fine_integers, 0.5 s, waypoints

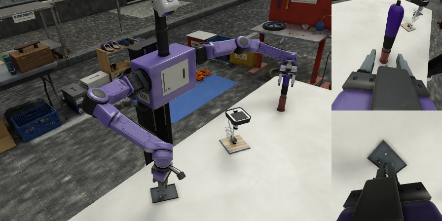R 452 -412 808, -9 -4 -99, -40 92 0, 11. L 475 572 904, 36 -84 -41, -92 -40 0, 60. Base. Camera 1079 -856 1700, -65 52 -55, 67 74 -9
45179,-41188,80758,6236,-29765,244,1109,47463,57184,90402,18650,-12247,12055,6034,0,0,0

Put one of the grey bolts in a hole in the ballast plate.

44827,-41782,77331,6248,-29756,272,1109,47463,57209,90378,18641,-12248,12051,6034,1,1,2
